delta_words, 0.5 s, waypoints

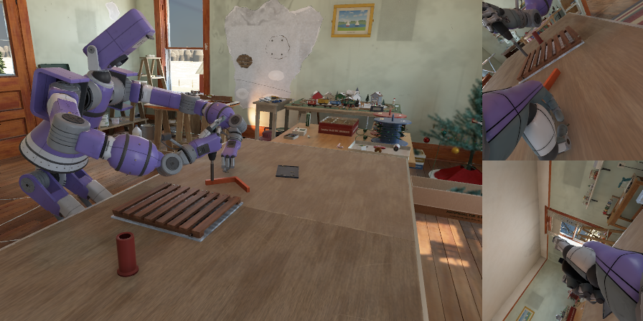R -84 228 1136, 17 -33 93, 97 -12 -22, 0, tips 67 95 79, 21 34 77, 5 29 63, -11 28 59. L -51 472 1376, -1 100 -3, 25 3 97, 0, tips 17 -35 106, 19 -58 108, 7 -43 74, -10 -41 66. Base. Camera 1237, 1 29 96, 100 -2 0

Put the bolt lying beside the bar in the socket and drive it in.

R right 0 tipaway 0t497501500i500500496m500502498r500502499 L left 3 down 11 tipaway 0 open 1t500500500i499500500m500500500r500500500 B500500500
